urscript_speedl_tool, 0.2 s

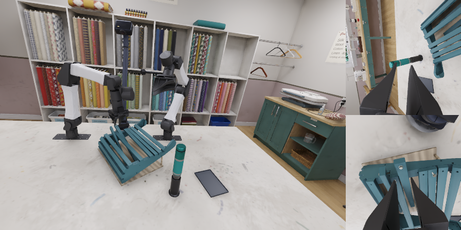R -286 420 831, 13 99 -8, 76 -5 65, 26. L -74 192 758, -12 59 -80, 13 81 58, 24. Camera 556, 4 37 93, 99 -11 0

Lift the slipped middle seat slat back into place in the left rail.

speedl(in_tool([0.010, -0.002, 0.027, 0.06, 0.11, -0.01]), a=5) # right
rq_move(167) # right
speedl(in_tool([0.000, 0.000, 0.000, 0.00, 0.00, 0.00]), a=5) # left
rq_move(174) # left
